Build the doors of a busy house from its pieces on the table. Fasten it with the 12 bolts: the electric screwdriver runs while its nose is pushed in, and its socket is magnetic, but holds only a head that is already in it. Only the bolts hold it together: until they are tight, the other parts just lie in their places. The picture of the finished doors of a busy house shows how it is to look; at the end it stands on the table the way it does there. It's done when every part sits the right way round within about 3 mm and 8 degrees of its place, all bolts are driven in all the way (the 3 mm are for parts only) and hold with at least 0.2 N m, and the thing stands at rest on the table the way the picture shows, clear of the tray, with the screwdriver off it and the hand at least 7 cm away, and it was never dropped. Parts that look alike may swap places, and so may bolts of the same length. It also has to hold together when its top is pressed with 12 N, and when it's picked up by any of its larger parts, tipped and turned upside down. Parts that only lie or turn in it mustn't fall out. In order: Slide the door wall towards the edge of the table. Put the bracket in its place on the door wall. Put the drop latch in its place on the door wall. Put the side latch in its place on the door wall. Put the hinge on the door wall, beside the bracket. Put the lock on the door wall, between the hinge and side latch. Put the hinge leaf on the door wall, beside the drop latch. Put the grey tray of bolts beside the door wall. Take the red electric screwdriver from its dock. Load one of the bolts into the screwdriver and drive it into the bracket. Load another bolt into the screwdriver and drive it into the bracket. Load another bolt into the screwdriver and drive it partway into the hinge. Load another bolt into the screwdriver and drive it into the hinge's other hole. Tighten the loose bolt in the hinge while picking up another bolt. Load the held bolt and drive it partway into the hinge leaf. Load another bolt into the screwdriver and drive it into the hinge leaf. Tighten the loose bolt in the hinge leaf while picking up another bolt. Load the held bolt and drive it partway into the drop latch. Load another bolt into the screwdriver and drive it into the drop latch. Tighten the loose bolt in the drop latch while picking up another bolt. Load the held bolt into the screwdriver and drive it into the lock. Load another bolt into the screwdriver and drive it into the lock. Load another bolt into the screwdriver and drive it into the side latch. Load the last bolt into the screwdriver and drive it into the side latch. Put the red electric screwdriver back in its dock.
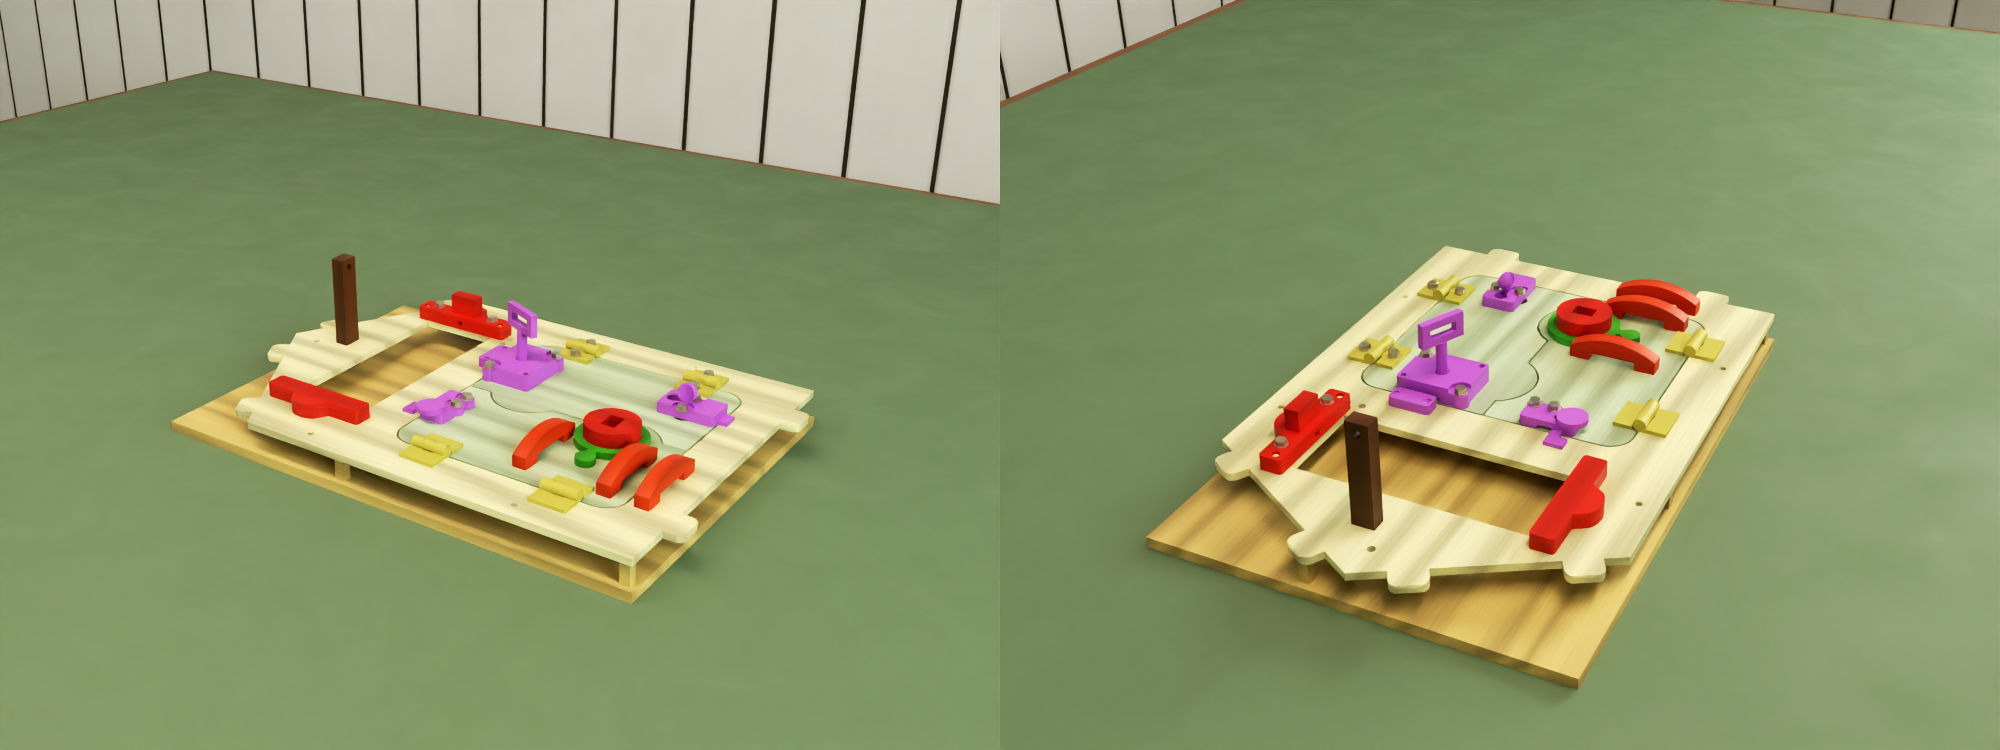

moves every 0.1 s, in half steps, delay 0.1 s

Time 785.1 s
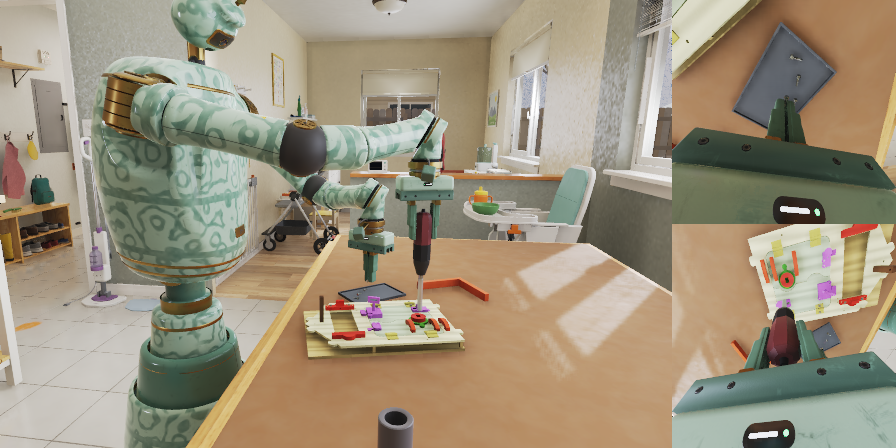C512 R548557478500600499401500489034e487510439 L524597522500600500422500562002e487546584

hold
hold
hold
hold
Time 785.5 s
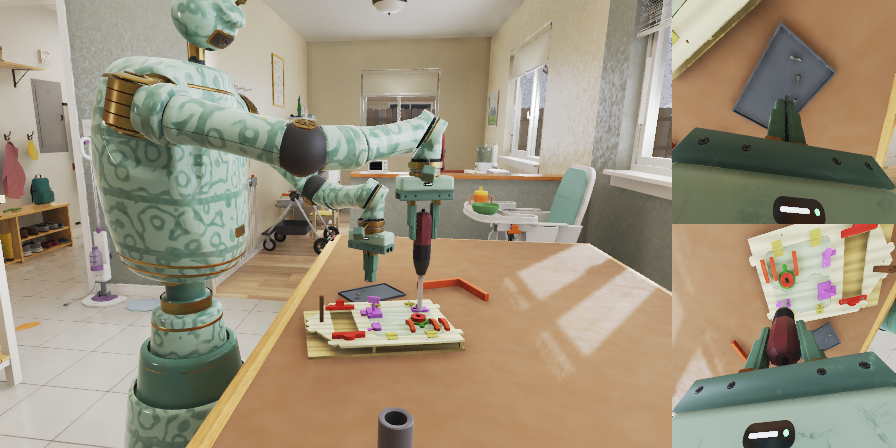C512 R548557478500600499401500489034e487510439 L524597522500600500422500562002e487546584

hold
hold
hold
hold
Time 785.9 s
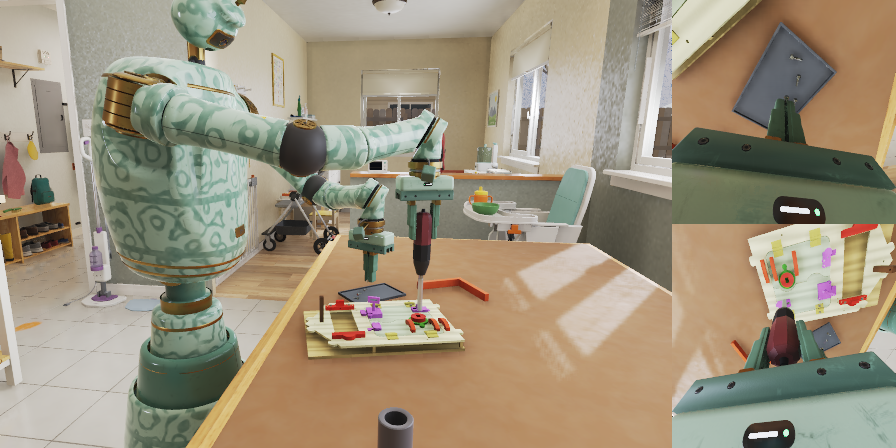C512 R548557478500600499401500489034e487510439 L524597522500600500422500562002e487546584

hold
hold
hold
hold
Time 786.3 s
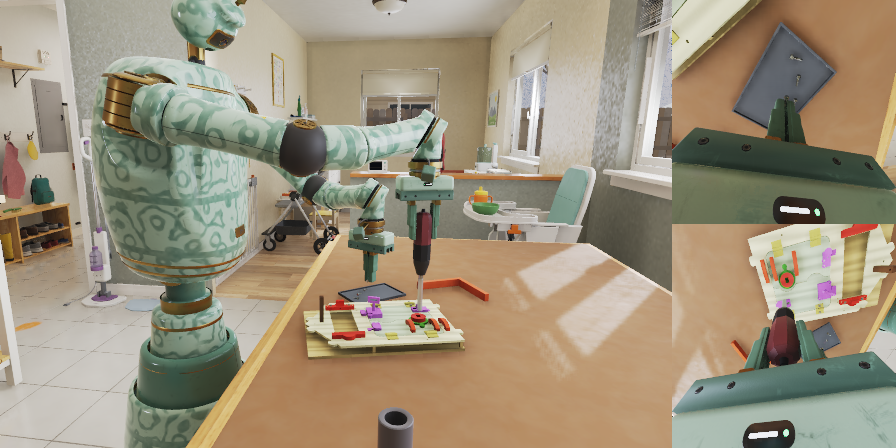C512 R548557478500600499401500489034e487510439 L524597522500600500422500562002e487546584

hold
hold
hold
hold
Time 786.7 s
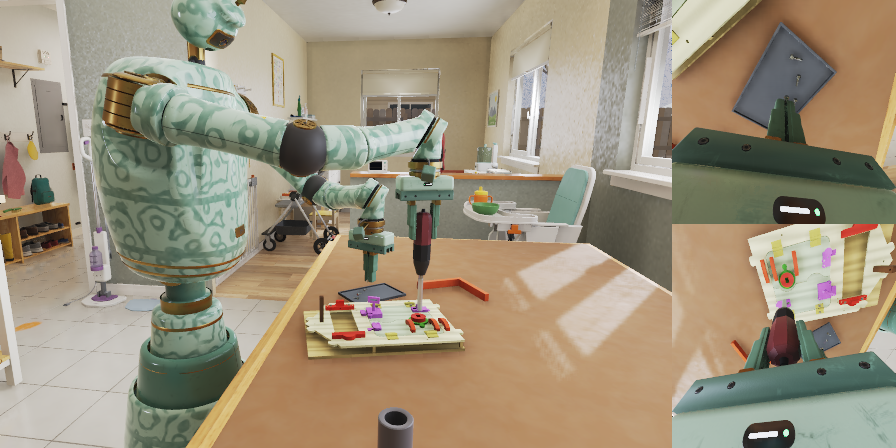C512 R548557478500600499401500489034e487510439 L524597522500600500422500562002e487546584

hold
hold
hold
hold
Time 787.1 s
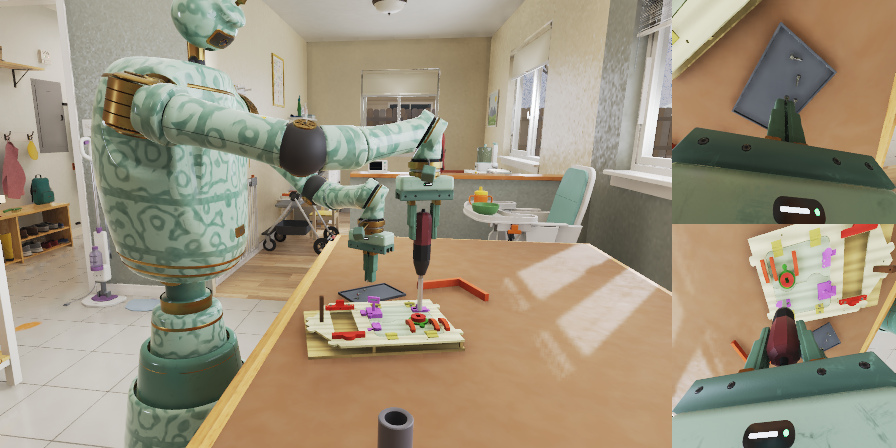C512 R548557478500600499401500489034e487510439 L524597522500600500422500562002e487546584

hold
hold
hold
hold
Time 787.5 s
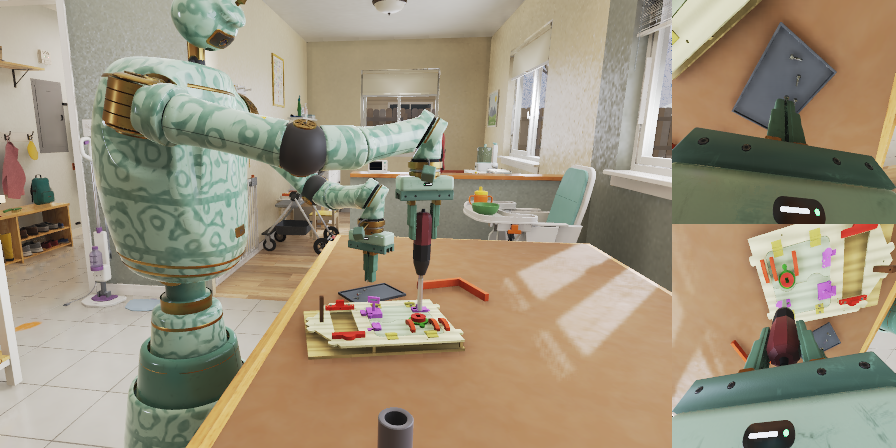C512 R548557478500600499401500489034e487510439 L524597522500600500422500562002e487546584

hold
hold
hold
hold
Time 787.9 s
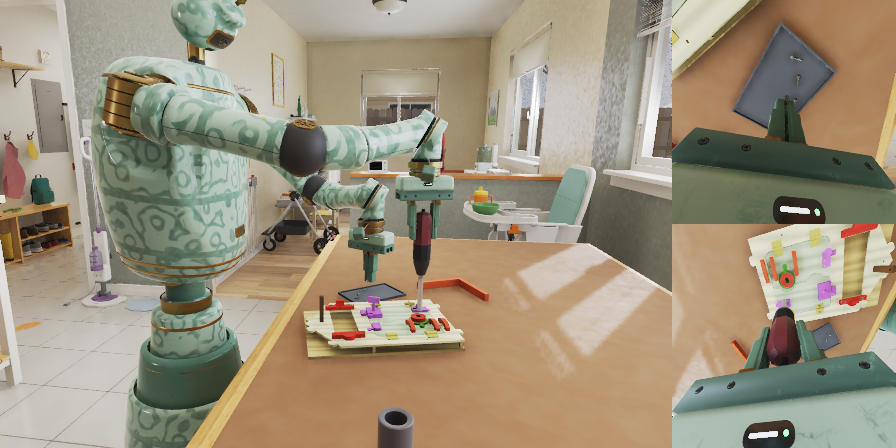C512 R548557478500600499401500489034e487510439 L524597522500600500422500562002e487546584

hold
hold
hold
hold
